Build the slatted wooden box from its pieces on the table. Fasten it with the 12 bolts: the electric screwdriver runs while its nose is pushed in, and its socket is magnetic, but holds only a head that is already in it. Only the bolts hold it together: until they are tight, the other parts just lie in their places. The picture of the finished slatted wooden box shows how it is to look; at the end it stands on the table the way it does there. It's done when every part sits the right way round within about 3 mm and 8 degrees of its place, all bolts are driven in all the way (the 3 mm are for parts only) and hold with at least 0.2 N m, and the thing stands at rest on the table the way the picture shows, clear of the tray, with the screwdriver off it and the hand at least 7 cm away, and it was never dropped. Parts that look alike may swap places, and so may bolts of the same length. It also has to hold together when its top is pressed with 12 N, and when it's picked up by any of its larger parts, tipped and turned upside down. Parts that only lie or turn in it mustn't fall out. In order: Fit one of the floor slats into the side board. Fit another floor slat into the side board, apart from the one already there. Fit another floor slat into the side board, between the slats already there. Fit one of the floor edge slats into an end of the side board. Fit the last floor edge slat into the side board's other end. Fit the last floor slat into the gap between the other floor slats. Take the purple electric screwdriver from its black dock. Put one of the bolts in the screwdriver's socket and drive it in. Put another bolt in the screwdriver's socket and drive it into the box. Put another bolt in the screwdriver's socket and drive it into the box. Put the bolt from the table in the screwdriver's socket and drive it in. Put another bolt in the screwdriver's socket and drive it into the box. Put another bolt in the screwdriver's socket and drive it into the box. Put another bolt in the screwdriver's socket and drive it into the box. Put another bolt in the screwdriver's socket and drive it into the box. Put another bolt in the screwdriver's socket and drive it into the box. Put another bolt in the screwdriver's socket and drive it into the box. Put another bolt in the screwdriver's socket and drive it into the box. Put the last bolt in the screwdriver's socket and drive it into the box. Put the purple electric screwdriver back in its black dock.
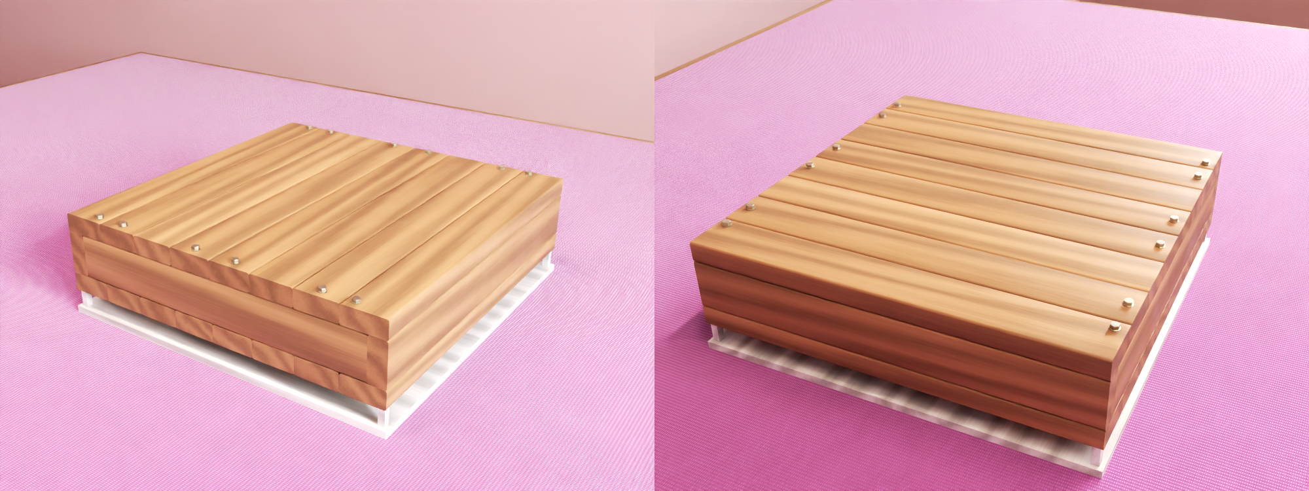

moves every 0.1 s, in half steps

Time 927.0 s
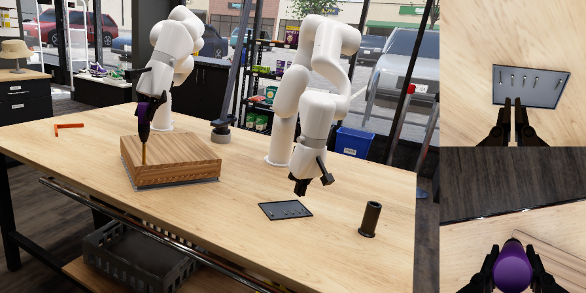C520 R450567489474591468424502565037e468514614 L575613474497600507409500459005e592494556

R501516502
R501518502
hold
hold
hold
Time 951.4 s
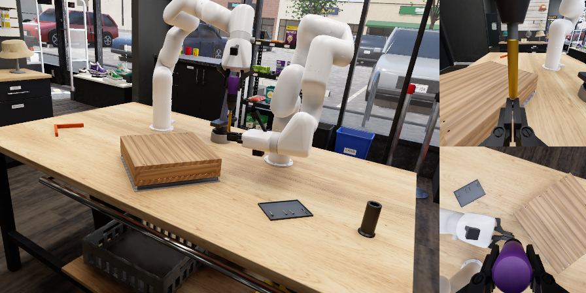C520 R518548539494591459402502519037e461495651 L520594537410509543544501590002e590494556

R500508500
R500508500 L500496500
R500508500
R500510500
hold
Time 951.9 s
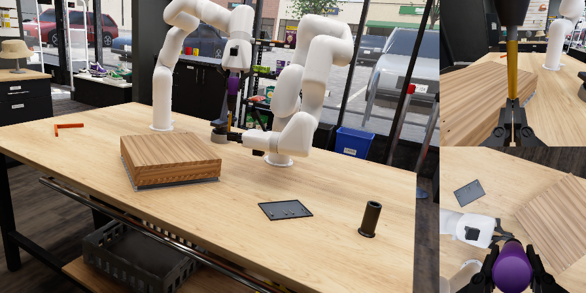C520 R518549539494591459402502519037e461495651 L520594537410509543544501590002e590494556

R498512501
hold
R500512500
hold
R500506500
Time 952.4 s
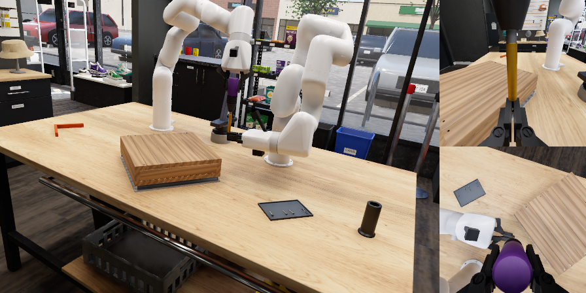C520 R518549538494591459402502519037e461495651 L520594537410509544544501590003e589494556

R500500500
R498500501 L500498500501498502500
R498498501 L500498500
hold
hold
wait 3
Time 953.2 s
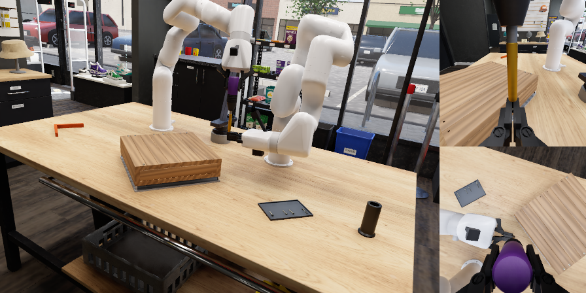C520 R518548538494591459402502519037e461495651 L520594537410508543543500590002e590494556

hold
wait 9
L502498499500500500514
L502498499500500500504
hold
hold
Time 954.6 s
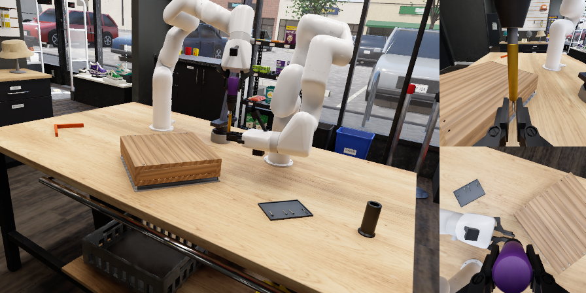C520 R518549539494591459402502519037e461495651 L520594537410509543543500590010e589494556

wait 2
R499498498
R499496498 L506500499
R498490497500502500500 L512500493
R491480494 L520498483497500499500
R483470487500504500500 L526498473492502495500
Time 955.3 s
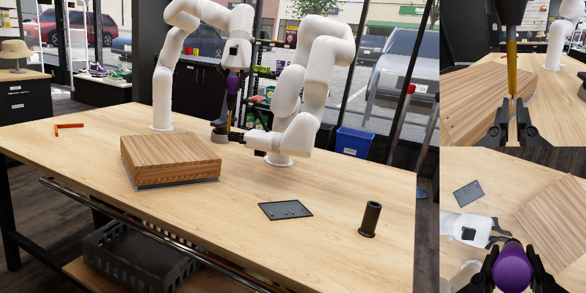C520 R517548538493591459402502520037e461495650 L522594536410508543543501590010e591494556

R469466477500508500500 L532500460487502489500
R461466467500512500500 L538502447481502484500
R450468460500514500500e515508486 L539506429472502477500
R441474454500514500500 L537510419467504473500
R436482448499514498500 L533510412462506469500
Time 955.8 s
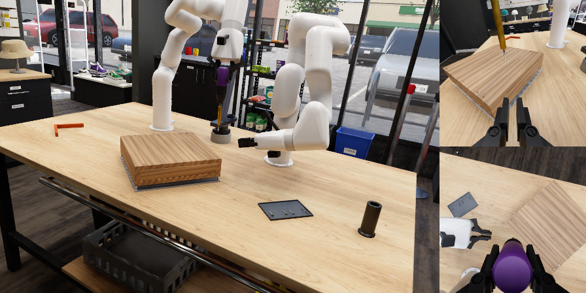C520 R506540529489591461404501529037e464497647 L532595520414532541546512588010e581492560

R431490444499514498500 L535512411460508468500
R428496443500516500500e516514469 L539516411459510467500
R424500441498516501500 L547522408460512466500
R420504441498516501500 L550520409462514465500
R418508442498514501500 L553522409464514464503
